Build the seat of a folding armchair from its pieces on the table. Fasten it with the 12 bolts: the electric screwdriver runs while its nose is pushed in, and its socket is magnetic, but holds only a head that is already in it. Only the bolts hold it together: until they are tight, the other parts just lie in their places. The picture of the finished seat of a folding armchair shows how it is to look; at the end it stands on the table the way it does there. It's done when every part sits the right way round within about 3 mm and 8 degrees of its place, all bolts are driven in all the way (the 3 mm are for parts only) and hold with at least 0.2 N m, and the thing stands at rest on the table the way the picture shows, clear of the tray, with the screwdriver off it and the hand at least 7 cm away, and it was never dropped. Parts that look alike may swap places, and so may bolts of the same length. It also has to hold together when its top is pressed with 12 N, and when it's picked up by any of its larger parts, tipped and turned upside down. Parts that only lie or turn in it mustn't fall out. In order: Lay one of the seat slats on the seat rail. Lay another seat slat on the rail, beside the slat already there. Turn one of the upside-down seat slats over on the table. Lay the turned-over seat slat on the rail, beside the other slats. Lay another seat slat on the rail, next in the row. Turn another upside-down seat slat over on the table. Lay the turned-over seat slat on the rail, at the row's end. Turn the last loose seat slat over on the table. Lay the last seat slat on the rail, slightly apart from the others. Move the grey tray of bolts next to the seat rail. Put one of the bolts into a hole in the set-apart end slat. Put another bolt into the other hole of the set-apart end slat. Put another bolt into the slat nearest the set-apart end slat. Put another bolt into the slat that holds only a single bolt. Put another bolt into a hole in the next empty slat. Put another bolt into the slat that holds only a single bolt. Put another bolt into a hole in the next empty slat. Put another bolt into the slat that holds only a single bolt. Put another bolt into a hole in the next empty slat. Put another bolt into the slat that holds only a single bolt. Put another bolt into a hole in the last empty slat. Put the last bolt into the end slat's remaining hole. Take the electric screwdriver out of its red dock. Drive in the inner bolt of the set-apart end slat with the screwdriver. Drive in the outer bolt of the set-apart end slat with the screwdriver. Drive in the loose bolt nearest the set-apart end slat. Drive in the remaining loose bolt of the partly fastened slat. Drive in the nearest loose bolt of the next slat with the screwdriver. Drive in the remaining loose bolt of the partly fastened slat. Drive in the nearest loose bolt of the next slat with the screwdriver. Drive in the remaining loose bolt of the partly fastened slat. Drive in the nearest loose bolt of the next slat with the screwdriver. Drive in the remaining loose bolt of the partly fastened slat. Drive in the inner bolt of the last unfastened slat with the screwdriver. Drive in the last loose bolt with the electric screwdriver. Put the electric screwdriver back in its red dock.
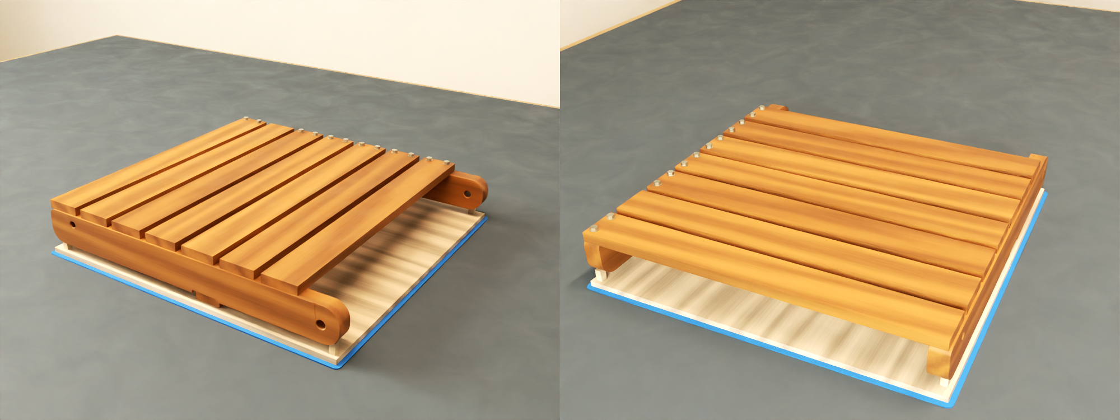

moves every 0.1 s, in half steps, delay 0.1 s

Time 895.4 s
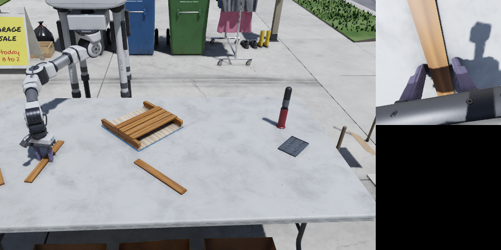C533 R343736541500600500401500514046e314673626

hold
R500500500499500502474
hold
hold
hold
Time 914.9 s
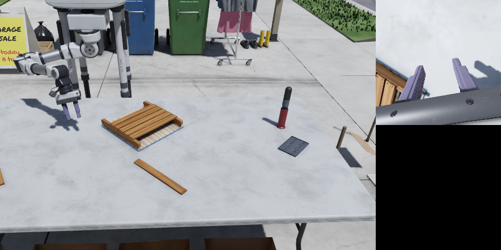C533 R357715594525590464405530507048e277676676

R404498461480478501500
R404498461480480503500
R402502460480480503500
R401506458481480503500
R401508458481482505500
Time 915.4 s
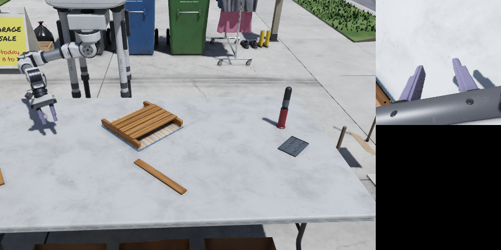C533 R331716583532583454405528483048e275681692

R404506459479482504500
R402508460479480504500
R395510460479482504500e509534504
R395514460479484504500
R401516462478482506500
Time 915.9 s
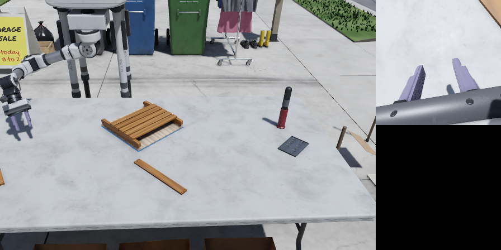C533 R304718572538574445409519463048e277688694

R403516463478482506500
R405516462478484506500
R410524461480486507500
R415532464480488507500
R430538470483490506500
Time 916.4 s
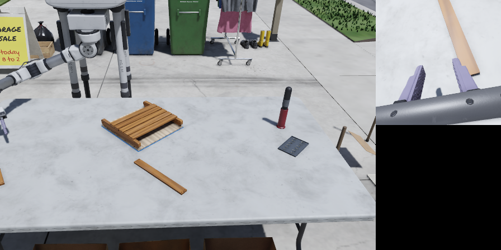C533 R279724562544565438415506447048e280693685

R447544476487492506500
R467538485491496505500
R484524491
R493510495497500501500
hold
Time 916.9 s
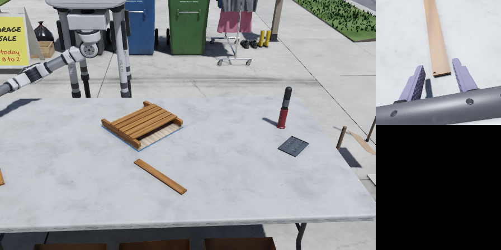C533 R271732559544562435417500444048e282696679

hold
hold
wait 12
R501502498
R502506496
R502510494
